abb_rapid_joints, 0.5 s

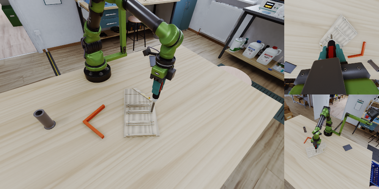R joints -8 25 9 83 -33 85 -25, 450 102 196, 3 -6 -100, 34 -94 6, 28. Camera 703 -203 584, -50 44 -74, 59 80 8
MoveAbsJ [-7.8,25.3,9.2,83.4,-32.6,84.7,-25.3], vmax, fine, tool0;
g_MoveTo 28.4;

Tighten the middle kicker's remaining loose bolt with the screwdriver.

MoveAbsJ [-5.2,25.1,9.8,83.4,-29.5,85.4,-28.8], vmax, fine, tool0;
g_MoveTo 0.0;
